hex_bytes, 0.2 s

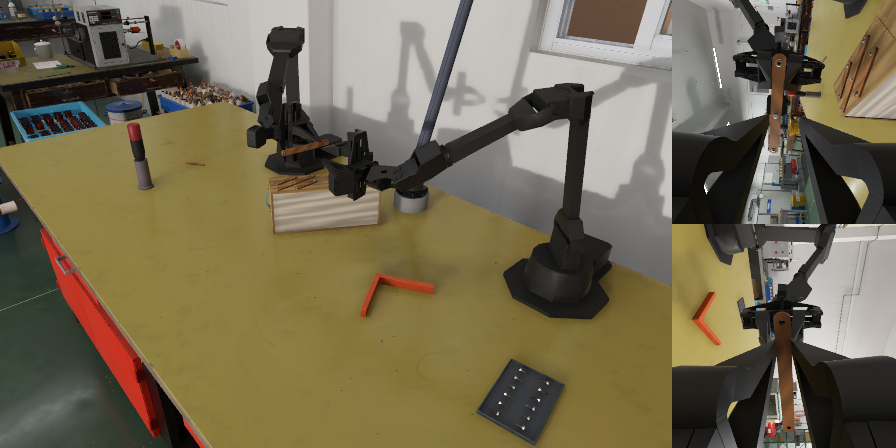R -44 407 1078, 65 1 -76, 2 -100 1, 12. L -21 415 1022, -76 2 64, 2 100 -1, 26. Camera 664, 0 50 86, 100 -1 0

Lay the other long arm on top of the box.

800803804800800800DE28067EB8387F98258089AC
